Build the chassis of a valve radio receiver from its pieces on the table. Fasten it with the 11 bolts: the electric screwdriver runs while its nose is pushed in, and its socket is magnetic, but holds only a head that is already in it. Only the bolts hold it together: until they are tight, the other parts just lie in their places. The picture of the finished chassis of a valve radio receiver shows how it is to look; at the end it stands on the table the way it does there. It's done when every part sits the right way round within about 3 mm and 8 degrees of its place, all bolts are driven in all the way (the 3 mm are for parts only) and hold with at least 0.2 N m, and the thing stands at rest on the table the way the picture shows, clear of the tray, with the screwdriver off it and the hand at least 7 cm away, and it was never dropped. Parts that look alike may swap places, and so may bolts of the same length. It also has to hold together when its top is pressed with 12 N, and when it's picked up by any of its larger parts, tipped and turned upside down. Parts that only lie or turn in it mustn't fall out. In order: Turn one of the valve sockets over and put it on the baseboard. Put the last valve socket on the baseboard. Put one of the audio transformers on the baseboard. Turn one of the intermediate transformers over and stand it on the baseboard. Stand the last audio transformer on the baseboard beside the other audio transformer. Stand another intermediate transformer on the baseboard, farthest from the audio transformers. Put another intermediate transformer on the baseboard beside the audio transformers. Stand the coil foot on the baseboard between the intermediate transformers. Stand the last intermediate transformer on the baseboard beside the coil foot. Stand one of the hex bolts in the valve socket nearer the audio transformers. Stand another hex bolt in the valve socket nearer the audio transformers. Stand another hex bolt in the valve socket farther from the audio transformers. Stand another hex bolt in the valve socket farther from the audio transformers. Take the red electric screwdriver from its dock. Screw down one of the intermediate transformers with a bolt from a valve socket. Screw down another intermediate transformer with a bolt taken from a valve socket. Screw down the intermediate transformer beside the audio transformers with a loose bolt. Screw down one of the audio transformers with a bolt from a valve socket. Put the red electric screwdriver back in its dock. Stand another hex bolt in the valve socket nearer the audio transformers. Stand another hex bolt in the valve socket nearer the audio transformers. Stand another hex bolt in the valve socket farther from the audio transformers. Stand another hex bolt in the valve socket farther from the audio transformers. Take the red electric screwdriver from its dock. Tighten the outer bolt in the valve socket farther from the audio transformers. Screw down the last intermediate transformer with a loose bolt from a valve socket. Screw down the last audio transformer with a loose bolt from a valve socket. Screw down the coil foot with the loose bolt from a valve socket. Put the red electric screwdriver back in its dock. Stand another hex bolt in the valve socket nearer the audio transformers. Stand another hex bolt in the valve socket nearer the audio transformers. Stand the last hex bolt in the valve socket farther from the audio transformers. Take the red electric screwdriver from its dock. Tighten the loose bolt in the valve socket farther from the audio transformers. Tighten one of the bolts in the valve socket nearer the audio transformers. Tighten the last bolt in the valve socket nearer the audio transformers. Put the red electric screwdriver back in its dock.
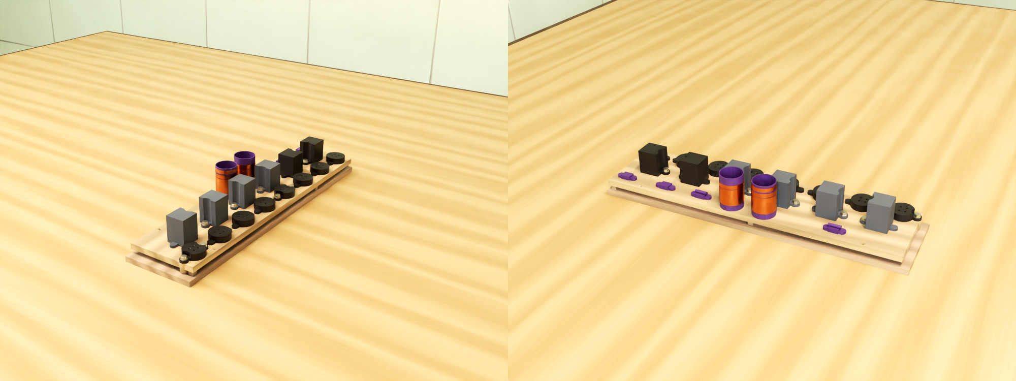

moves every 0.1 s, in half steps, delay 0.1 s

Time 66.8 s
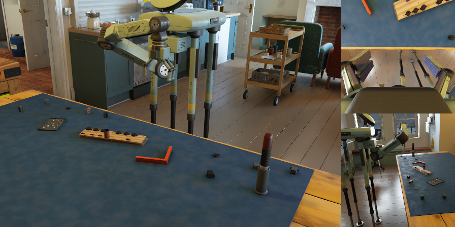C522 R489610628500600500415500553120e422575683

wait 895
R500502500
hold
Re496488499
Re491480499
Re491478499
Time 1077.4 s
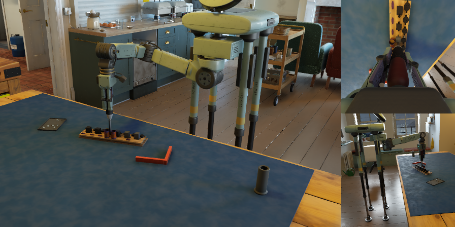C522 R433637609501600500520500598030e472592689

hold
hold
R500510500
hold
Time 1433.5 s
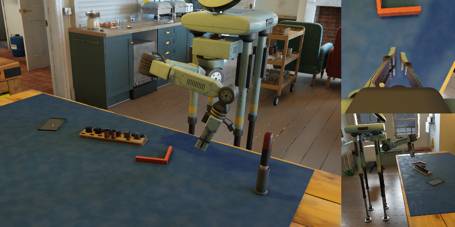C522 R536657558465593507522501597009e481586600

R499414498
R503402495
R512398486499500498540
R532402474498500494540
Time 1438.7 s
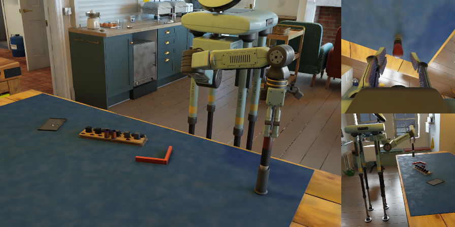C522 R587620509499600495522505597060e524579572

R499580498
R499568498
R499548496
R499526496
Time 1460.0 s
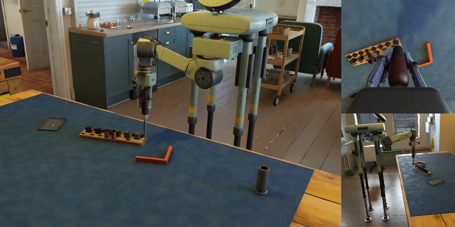C522 R475634605499600500584500446030e475587694

R500502500
R502502499500494500500
R502500499500480500500
R500498500500468500500
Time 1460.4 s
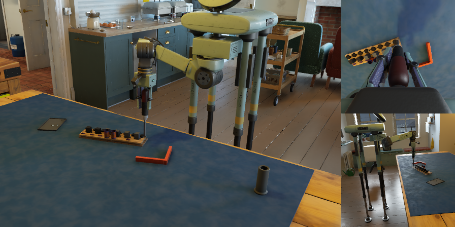C522 R475635605499600500586501449030e474588694

R500498500499466498500
R501500502499466498500
R501500502500466500500
R501500502500466500500e500504500
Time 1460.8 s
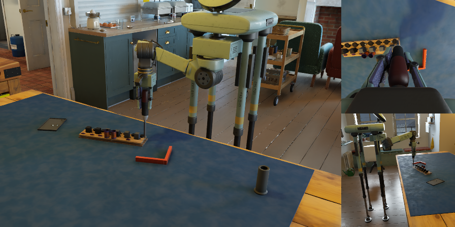C522 R475635605500600500595500470030e473591694

R500498500500466500500e507486502
R500498500500466500500e507480502
R500498500500466500500
R500498500500464500500
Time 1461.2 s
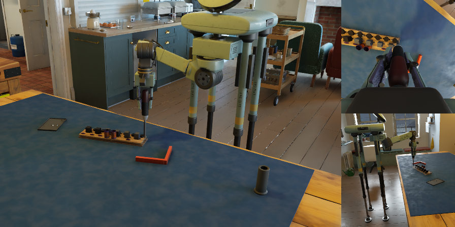C522 R475635605500600500600500495030e474589694

R500500500500466500500
R500500500500466500500e500504500
R501500502500466500500e507486504
R501500502500466500500e507484504
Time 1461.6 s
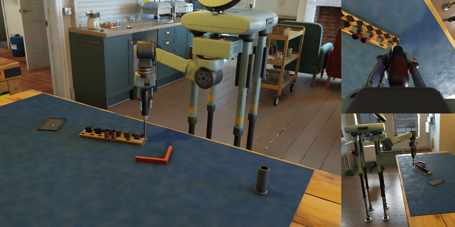C522 R475635605500600500598500521030e473591694

R500500500500468500500
R500500500500466500500
R500500500500466500500
R501500502500466500500e499506502
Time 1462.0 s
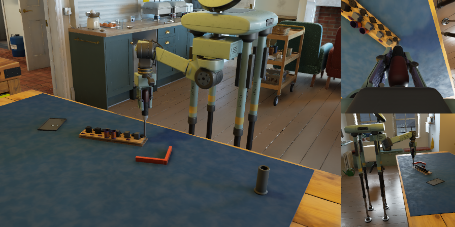C522 R475635605500600500589500546030e473591694

R501500502500466500500e506488506
R499500502500474500500e511480507
R499500502500486500500
hold
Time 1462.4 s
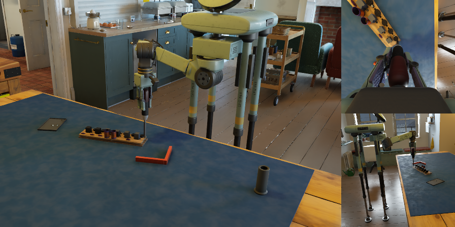C522 R475635606500600499575500566030e475589695

R500500500
hold
hold
hold
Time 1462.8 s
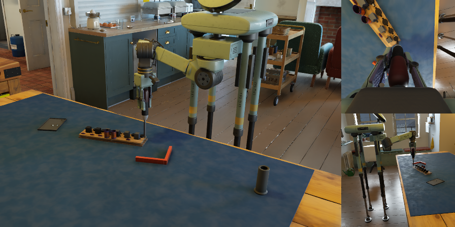C522 R475635606500600499574500567030e474589695

R501502502
R501506502
R501510502
R500514500
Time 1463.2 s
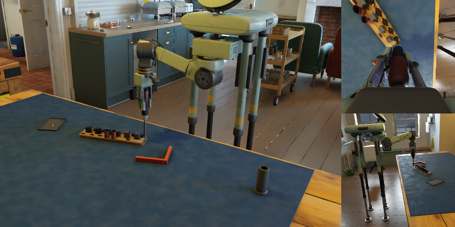C522 R475635606500600499574500567030e475589695

R500512500
R500510500
R500512500
hold
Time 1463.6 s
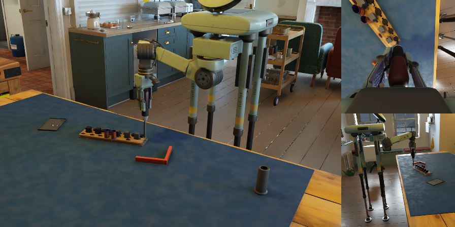C522 R475636606500600499574501567030e474590695

R500512500
R500512500
hold
R500512500
